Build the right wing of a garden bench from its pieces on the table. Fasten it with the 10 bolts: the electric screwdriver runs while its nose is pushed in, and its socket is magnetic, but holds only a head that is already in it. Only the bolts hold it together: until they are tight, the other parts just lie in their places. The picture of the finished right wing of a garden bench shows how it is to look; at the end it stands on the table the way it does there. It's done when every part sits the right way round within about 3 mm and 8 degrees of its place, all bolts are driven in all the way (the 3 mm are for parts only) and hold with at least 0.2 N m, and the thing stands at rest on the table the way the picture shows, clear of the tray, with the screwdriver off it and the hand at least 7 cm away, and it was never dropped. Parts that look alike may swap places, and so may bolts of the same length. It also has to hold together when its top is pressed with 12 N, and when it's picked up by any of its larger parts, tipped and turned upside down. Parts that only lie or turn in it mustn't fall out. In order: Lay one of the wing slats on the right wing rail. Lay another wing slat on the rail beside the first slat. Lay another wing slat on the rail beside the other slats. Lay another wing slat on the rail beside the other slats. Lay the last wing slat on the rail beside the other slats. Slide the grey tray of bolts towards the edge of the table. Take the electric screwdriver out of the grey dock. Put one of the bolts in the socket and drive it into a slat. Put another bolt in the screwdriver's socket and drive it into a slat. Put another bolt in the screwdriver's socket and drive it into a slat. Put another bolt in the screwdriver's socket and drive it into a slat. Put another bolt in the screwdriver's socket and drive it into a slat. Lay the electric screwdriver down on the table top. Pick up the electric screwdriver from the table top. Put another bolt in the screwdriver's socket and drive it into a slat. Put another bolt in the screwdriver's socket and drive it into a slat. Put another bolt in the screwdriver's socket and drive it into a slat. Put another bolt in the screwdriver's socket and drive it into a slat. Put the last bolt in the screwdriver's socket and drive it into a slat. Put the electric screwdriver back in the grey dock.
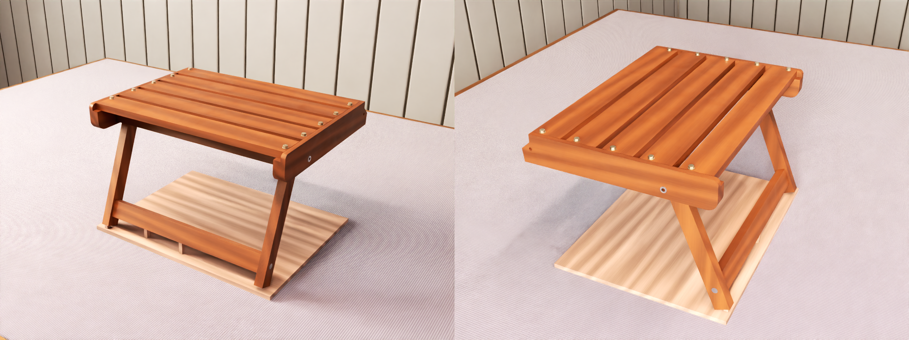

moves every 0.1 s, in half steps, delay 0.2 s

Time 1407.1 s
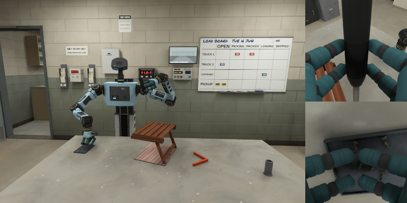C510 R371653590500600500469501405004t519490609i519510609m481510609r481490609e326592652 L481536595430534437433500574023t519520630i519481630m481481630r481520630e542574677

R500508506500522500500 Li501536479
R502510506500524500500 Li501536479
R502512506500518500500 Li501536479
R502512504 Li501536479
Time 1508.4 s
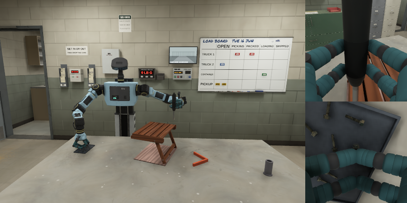C510 R360654579500600501401500488000t519496608i519505608m481505609r481494609e330593650 L540569591456501410410501544022t518519630i519481630m481481630r481519630e537577712

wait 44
Li499535480m499536480
Li499535480m499536480
Li499535480
Li499535480
Li499535480
Li499535480m499536479
Li499535480m499536479
Li499535480m499536479
Li499535480m499536479
Li499535480m499536479
Li499535480m499536479r499464478
Li499535480m499536479r499464478
Li499535480m499536479r499464478
Li499535480m499536479
Li499535480m499536479
Li499535480m499536479
Li499535480m499536479r499464478
Li499535480m499536479r499464478
Li499535480m499536479r499464478
Li499535480m499536479r499464478
Li499535480m499536479r499464478
Li499535480m499536479r499464478
Li499535480m499536479r499464478
Li499535480m499536479r499464478
Li499535480m499536479r499464478
Li499535480m499536479r499464478
Li499535480m499536479r499464478
Li499535480m499536479r499464478
Li499535480m499536479r499464478
Li499535480m499536479r499464478
Li499535480m499536479r499464478
Li499535480m499536479r499464478
Li499535480m499536479r499464478
Li499535480m499536479r499464478
Li499535480m499536479r499464478
Li499535480m499536479r499464478
Li499535480m499536479r499464478
Li499535480m499536479r499464478
Li499535480m499536479r499464478
Li499535480m499536479r499464478
Li499535480m499536479r499464478
Li499535480m499536479r499464478
Li499535480m499536479r499464478
Li499535480m499536479r499464478
Li499535480m499536479r499464478
Li499535480m499536479r499464478
Li499535480m499536479r499464478
Li499535480m499536479r499464478
Li499535480m499536479r499464478
Li499535480m499536479r499464478
Li499535480m499536479r499464478
Li499535480m499536479r499464478
Li499535480m499536479r499464478
Li499535480m499536479r499464478
Li499535480m499536479r499464478
Li499535480m499536479r499464478
Li499535480m499536479r499464478
Li499535480m499536479r499464478
Li499535480m499536479r499464478
Li499535480m499536479r499464478
Li499535480m499536479r499464478
Li499535480m499536479r499464478
Li499535480m499536479r499464478
Li499535480m499536479r499464478
Li499535480m499536479r499464478
Li499535480m499536479r499464478
Li499535480m499536479r499464478
Li499535480m499536479r499464478
Li499535480m499536479r499464478
Li499535480m499536479r499464478
Li499535480m499536479r499464478
Li499535480m499536479r499464478
Li499535480m499536479r499464478
Li499535480m499536479r499464478
Li499535480m499536479r499464478
Li499535480m499536479r499464478
Li499535480m499536479r499464478
Li499535480m499536479r499464478
Li499535480m499536479r499464478
Li499535480m499536479r499464478
Li499535480m499536479r499464478
Li499535480m499536479r499464478
Li499535480m499536479r499464478
Li499535480m499536479r499464478
Li499535480m499536479r499464478
Li499535480m499536479r499464478
Li499535480m499536479r499464478
Li499535480m499536479r499464478
Li499535480m499536479r499464478
Li499535480m499536479r499464478
Li499535480m499536479r499464478
Li499535480m499536479r499464478
Li499535480m499536479r499464478
Li499535480m499536479r499464478
Li499535480m499536479r499464478
Li499535480m499536479r499464478
Li499535480m499536479r499464478
L497494503i499535480m499537479r499464478
L499488503i499535480m499537479r499464478
L499478503i499535480m499536479r499464478
L498464501i499535480m499536479r499464478
L496454502i499535480m499537479r499464478
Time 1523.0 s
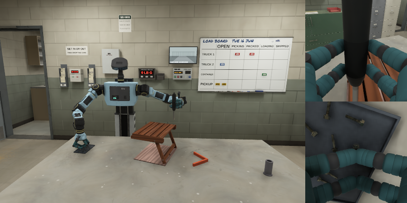C510 R360654579500600501401500488000t519496608i519505608m481505608r481494609e330593650 L540568591456501410410501544022t518519630i519481630m481481630r481519630e537577712

L497448503i499535479m499537478r499464478
L497448503i499535479m499537478r499464478
L497456503i499535480m499536478r499464478
L497470503i499535480m499536478r499464478
